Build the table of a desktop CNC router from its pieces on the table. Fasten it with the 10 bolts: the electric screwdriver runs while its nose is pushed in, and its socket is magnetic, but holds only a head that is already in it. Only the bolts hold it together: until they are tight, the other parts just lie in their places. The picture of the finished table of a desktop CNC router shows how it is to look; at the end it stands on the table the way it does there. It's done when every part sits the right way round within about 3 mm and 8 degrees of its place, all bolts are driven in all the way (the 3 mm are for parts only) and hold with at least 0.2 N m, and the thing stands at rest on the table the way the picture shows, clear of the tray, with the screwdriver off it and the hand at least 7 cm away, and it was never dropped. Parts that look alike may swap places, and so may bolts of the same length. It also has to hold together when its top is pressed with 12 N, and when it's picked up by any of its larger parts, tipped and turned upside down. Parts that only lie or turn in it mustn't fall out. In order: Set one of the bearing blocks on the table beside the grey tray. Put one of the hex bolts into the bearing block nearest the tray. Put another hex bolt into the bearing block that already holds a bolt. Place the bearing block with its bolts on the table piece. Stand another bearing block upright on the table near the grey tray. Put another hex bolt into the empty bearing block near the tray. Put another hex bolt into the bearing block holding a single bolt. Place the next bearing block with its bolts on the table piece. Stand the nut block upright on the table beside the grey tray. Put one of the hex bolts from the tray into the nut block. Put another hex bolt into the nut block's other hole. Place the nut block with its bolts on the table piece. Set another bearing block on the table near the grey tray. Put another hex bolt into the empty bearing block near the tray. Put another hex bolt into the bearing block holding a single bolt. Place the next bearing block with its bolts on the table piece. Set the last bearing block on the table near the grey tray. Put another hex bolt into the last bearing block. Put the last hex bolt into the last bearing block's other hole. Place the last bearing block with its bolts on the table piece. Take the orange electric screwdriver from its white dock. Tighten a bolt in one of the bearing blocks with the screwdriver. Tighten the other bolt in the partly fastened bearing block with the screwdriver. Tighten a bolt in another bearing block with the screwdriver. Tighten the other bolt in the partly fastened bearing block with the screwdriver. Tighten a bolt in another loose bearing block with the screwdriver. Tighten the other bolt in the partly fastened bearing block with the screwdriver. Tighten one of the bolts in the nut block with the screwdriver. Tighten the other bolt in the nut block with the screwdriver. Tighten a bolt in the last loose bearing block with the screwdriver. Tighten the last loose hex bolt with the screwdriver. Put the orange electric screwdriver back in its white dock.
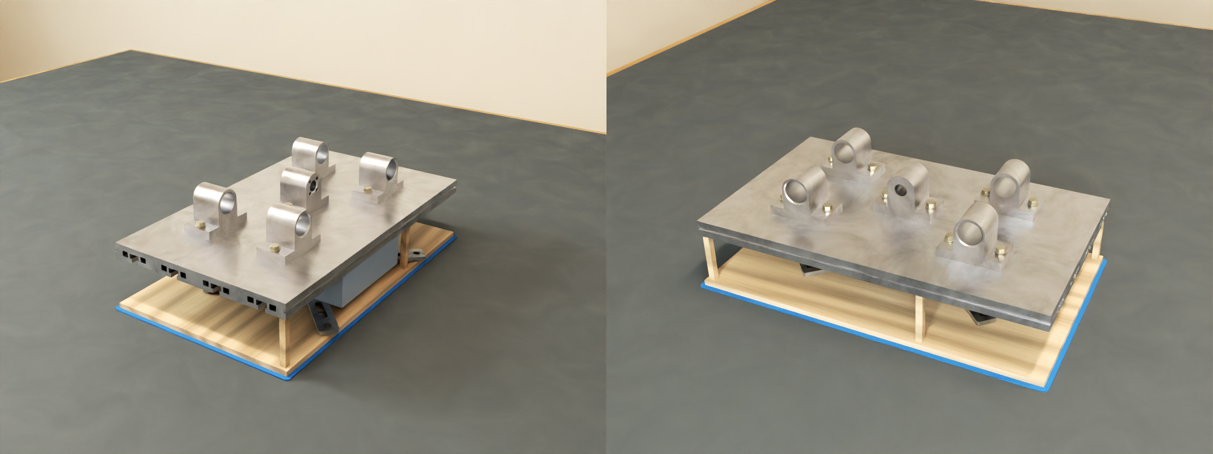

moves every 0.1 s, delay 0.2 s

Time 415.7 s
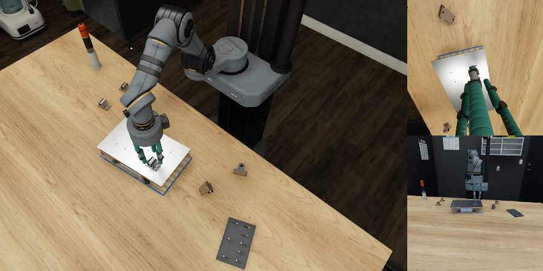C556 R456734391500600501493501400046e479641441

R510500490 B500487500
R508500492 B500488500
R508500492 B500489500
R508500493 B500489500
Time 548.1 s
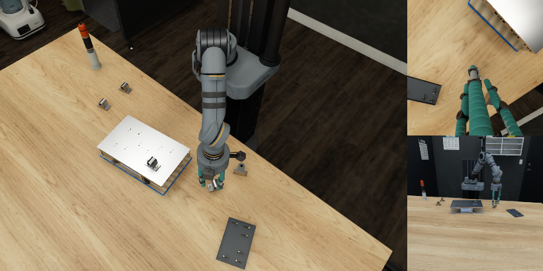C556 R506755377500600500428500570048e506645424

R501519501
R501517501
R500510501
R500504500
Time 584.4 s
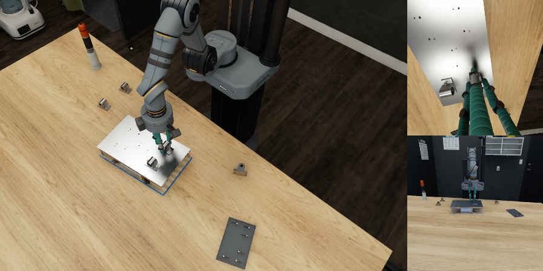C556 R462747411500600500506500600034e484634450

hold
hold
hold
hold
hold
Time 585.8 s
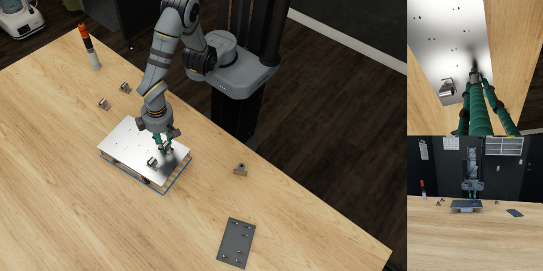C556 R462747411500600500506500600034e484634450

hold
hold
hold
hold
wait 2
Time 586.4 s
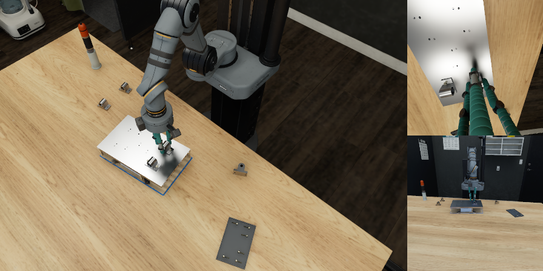C556 R462747411500600500506500600034e484634450

hold
hold
hold
hold
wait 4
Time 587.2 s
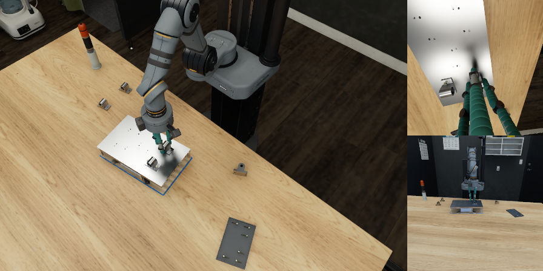C556 R462747411500600500506500600034e484634450

hold
hold
hold
hold
hold
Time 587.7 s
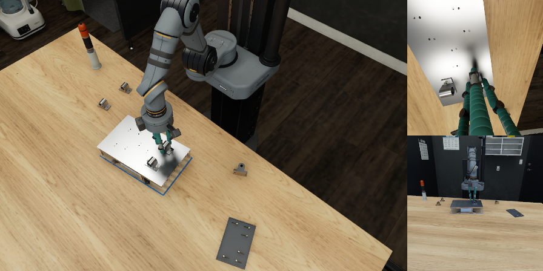C556 R462747411500600500506500600034e484634450

hold
hold
hold
hold
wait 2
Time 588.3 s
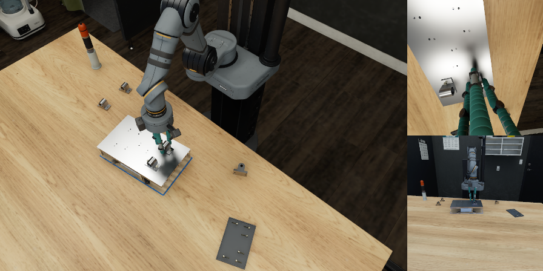C556 R462747411500600500506500600034e484634450

hold
hold
hold
hold
hold
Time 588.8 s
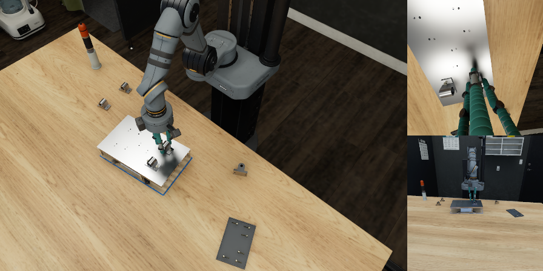C556 R462747411500600500506500600034e484634450

hold
hold
hold
hold
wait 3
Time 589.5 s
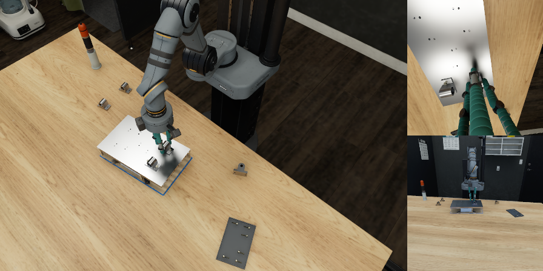C556 R462747411500600500506500600034e484634450

hold
hold
hold
hold
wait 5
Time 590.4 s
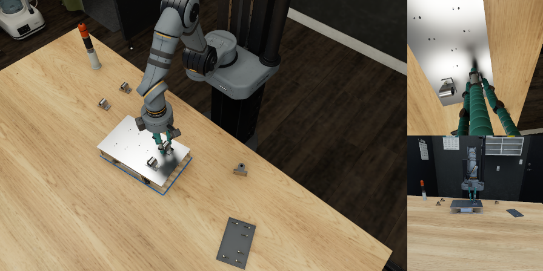C556 R462747411500600500506500600034e484634450

hold
hold
hold
hold
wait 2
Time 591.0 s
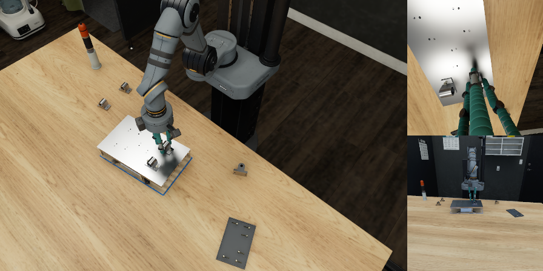C556 R462747411500600500506500600034e484634450

hold
hold
hold
hold
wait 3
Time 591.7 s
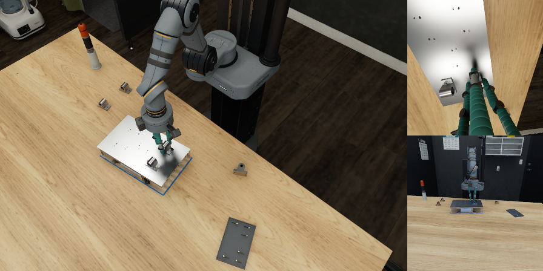C556 R462747411500600500506500600034e484634450

hold
hold
hold
hold
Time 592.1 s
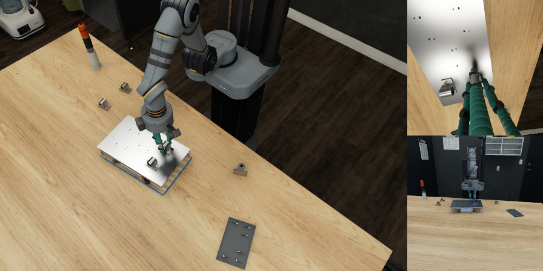C556 R462747411500600500506500600034e484634450

hold
hold
hold
hold
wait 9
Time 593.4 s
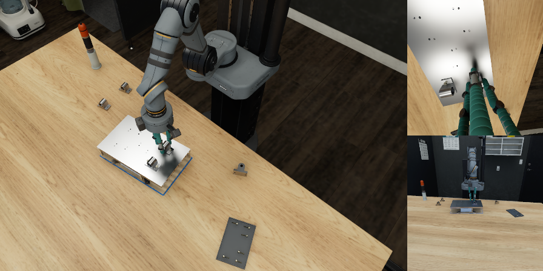C556 R462747411500600500506500600034e484634450

hold
hold
hold
hold
hold
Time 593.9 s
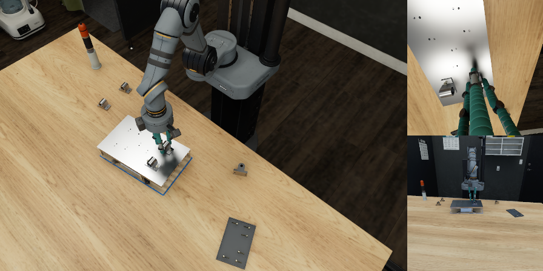C556 R462747411500600500506500600034e484634450

hold
hold
hold
hold
hold
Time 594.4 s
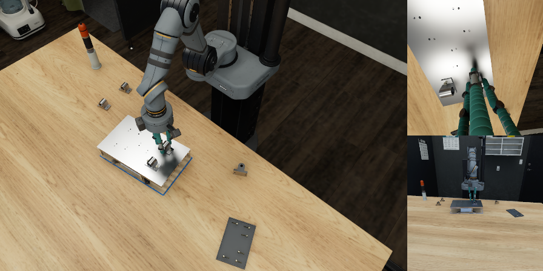C556 R462747411500600500506500600034e484634450

hold
hold
hold
hold
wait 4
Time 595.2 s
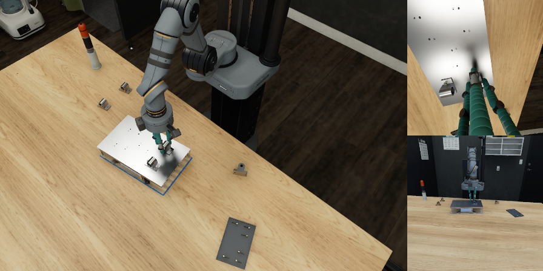C556 R462747411500600500506500600034e484634450

hold
hold
hold
hold
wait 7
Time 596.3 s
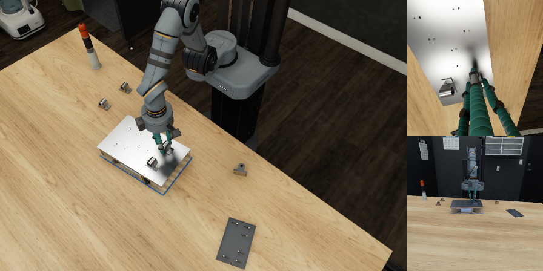C556 R462747411500600500506500600034e484634450

hold
hold
hold
hold
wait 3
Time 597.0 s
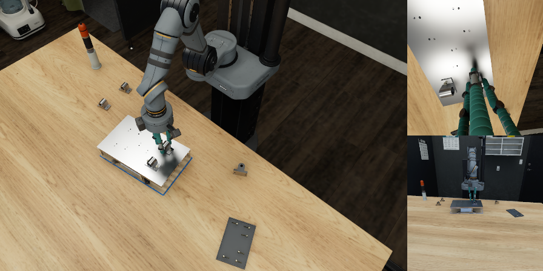C556 R462747411500600500506500600034e484634450

hold
hold
hold
hold
hold
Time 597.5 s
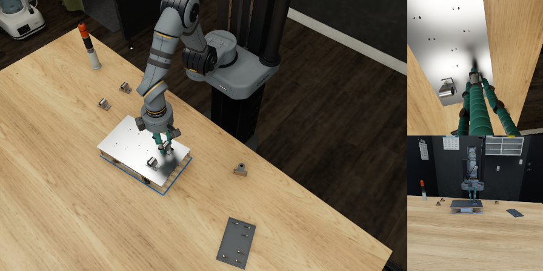C556 R462747411500600500506500600034e484634450

hold
hold
hold
hold
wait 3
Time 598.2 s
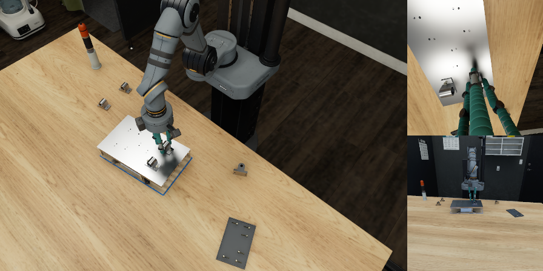C556 R462747411500600500506500600034e484634450

hold
hold
hold
hold
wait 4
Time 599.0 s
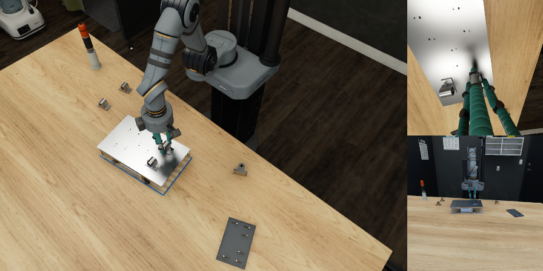C556 R462747411500600500506500600034e484634450

hold
hold
hold
hold
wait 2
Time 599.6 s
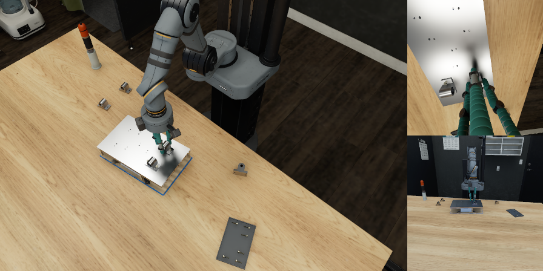C556 R462747411500600500506500600034e484634450

hold
hold
hold
hold
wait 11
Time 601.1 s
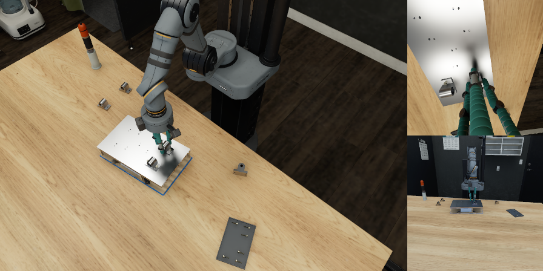C556 R462747411500600500506500600034e484634450

hold
hold
hold
hold
hold
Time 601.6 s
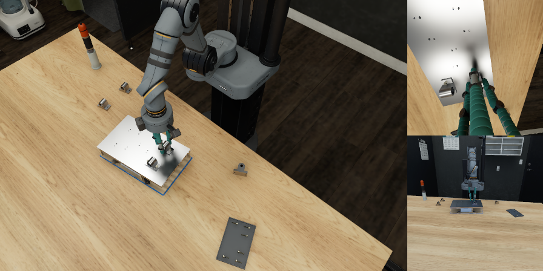C556 R462747411500600500506500600034e484634450

hold
hold
hold
hold
hold
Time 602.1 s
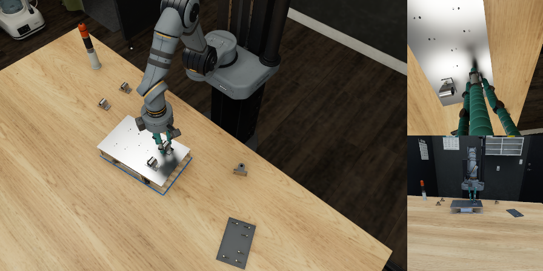C556 R462747411500600500506500600034e484634450

hold
hold
hold
hold
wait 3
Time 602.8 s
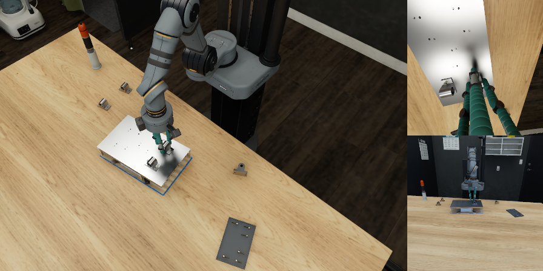C556 R462747411500600500506500600034e484634450

hold
hold
hold
hold
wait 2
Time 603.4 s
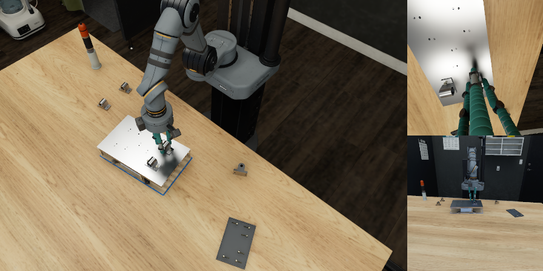C556 R462747411500600500506500600034e484634450

hold
hold
R500500500500500500514
R500500500500500500505
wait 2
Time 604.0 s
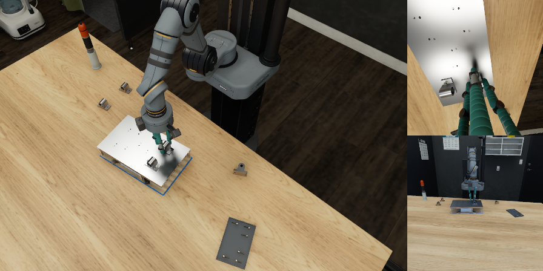C556 R462747411500600500506500600040e484634450

R500500500500500500506
hold
hold
hold
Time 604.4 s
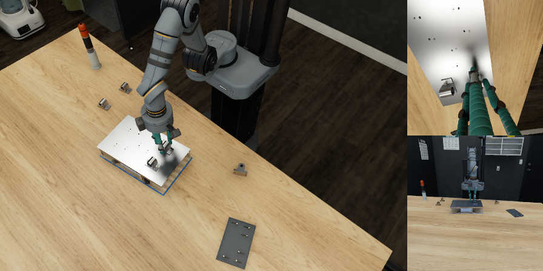C556 R462747411500600500506500600046e484634450

R500495500
R500485500
R500476499
R500471499
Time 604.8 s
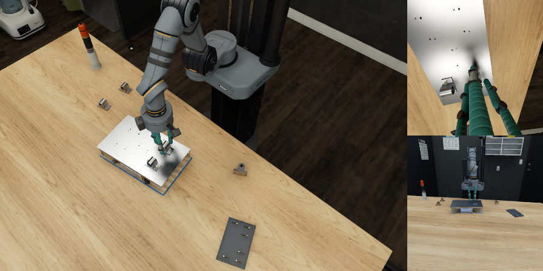C556 R462745411500600500506500600045e484634450

R501476500
R501488500
hold
hold
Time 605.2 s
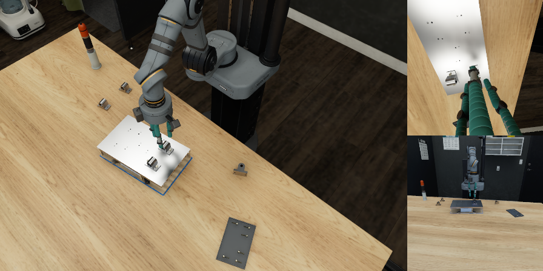C556 R463734410500600499506501600045e488632456

hold
hold
hold
hold
hold
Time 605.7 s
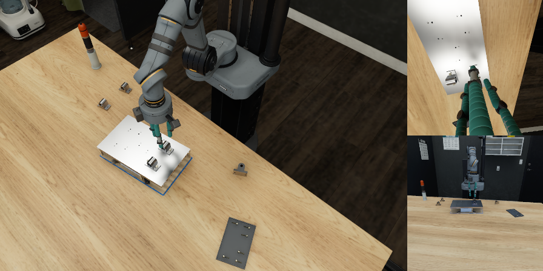C556 R463735410500600500506500600045e488632456

R500500499
R501500498 B500498500
R502500498 B500497500
R503500497 B500495500
R505500496 B500494500
R506500495 B500492500
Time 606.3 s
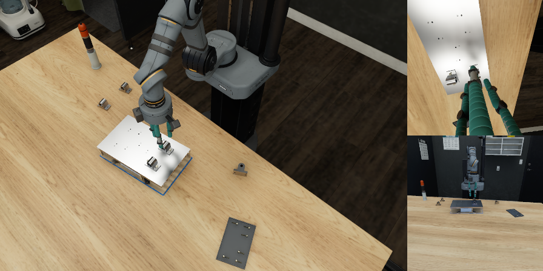C556 R462734410500600500506500600045e487632456

R506500494 B500491500
R507500493 B500490500
R509500492 B500489500
R510500491 B500487500
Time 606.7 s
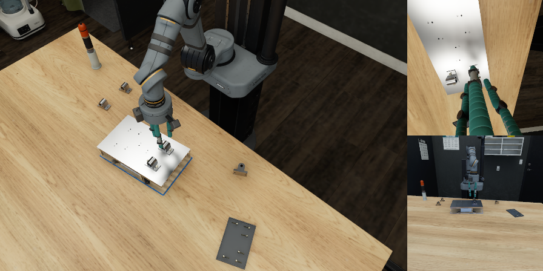C556 R462734410500600500506500600045e485632457

R510500491 B500486500
R510500491 B500486500
R511500490 B500485500
R511500489 B500485500
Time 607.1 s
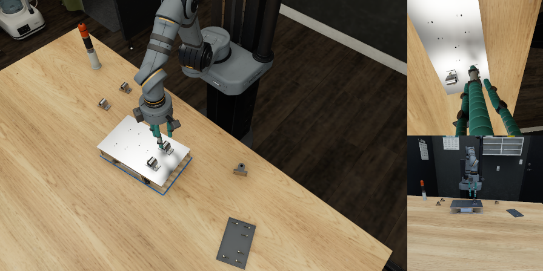C556 R463735410500600500506500600045e484633458

R511500489 B500484500
R512500489 B500484500
R512500489 B500483500
R512500489 B500484500
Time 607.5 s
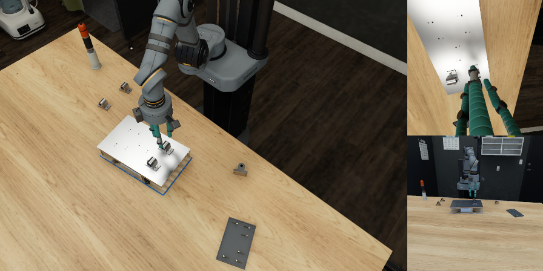C556 R463735410500600500506500600045e480634460

R512500489 B500484501
R512500489 B500484500
R512500489 B500484500
R510500490 B500485500
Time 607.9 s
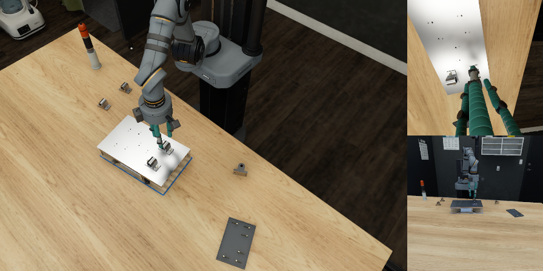C556 R463734410500600500506500600045e478635461

R511500491 B500486500
R511500491 B500487500
R509500492 B500488500
R508501492 B500489500
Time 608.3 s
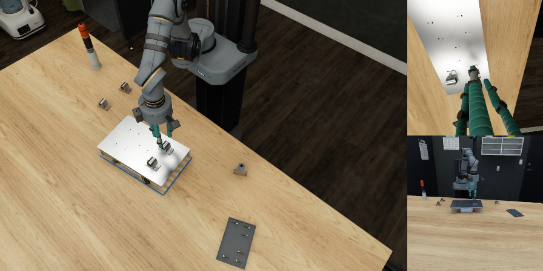C556 R463735410500600500506500600045e476635462

R507500493 B500490500
R507500494 B500491500
R505500496 B500493500
R504500496 B500494500
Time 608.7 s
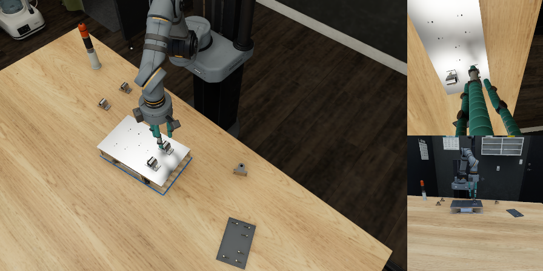C556 R463735410500600500506500600045e474636463

R503500497 B500496500
R502500498 B500497500
hold
hold
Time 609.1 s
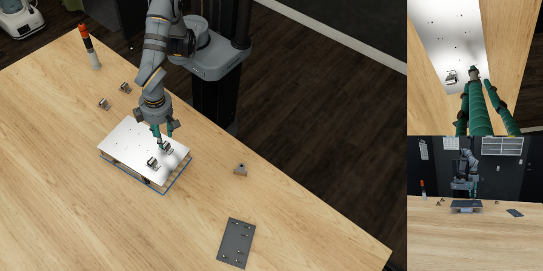C556 R463735410500600500506500600045e473637463

hold
hold
R500500500
hold
hold
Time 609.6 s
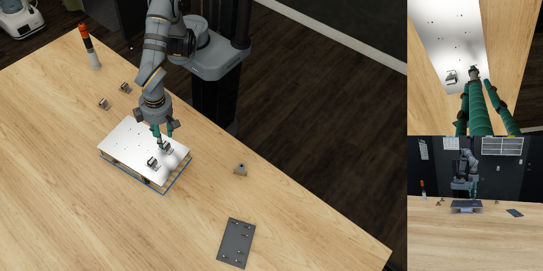C556 R463735410500600500506500600045e473637464

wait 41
R501500500500499500500
R503500500500498501500
R509502499501495502500
R515504498501490504500
R524504497501483507500
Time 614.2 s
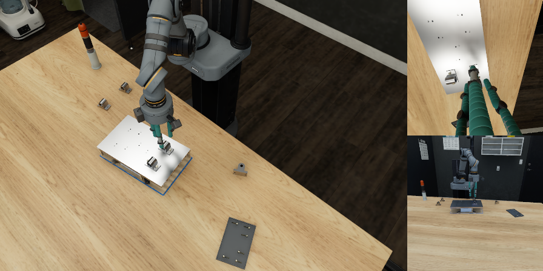C556 R463735410499600500504500600045e473637464

R534503497501476511500
R540503497500471513500
R540504497499470514500
R536504497497470515500
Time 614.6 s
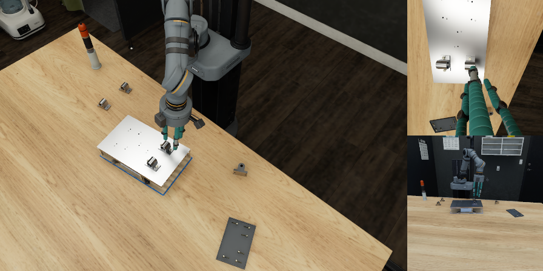C556 R478737409484599498469496595045e486637462

R535504497496470515500
R536503498495470514500
R536503499494470514500
R535503499493471514500
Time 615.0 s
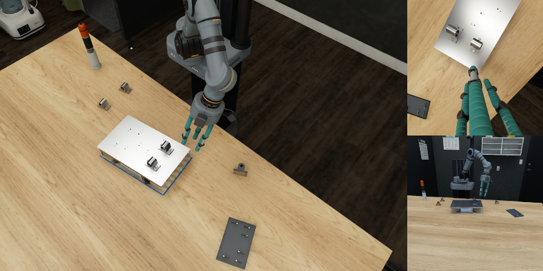C556 R494738407466592481431489572045e502636466

R536504499492471514500
R538506498491471513500
R540507498491470512500
R544510497490471511500
